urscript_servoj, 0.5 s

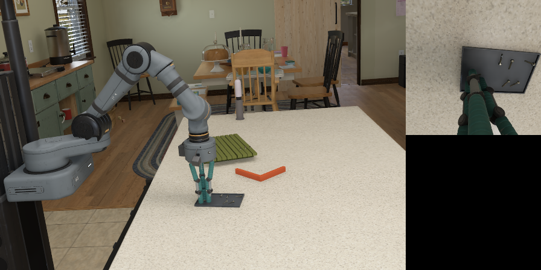R joints -26 35 35 109 -11 42 -148, 557 18 15, 0 0 -100, 78 63 0, 13. Torso joints 648. Base. Camera 721 -1412 631, -10 96 -27, 99 8 -8
servoj([-0.4618, 0.6068, 0.6163, 1.9009, -0.1857, 0.7247, -2.5831])
rq_move(228)
set_torso([0.648])
set_base([0.000, 0.000, 0.0000])

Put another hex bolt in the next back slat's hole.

servoj([-0.4628, 0.6088, 0.6216, 1.9021, -0.1820, 0.7161, -2.5743])
rq_move(252)
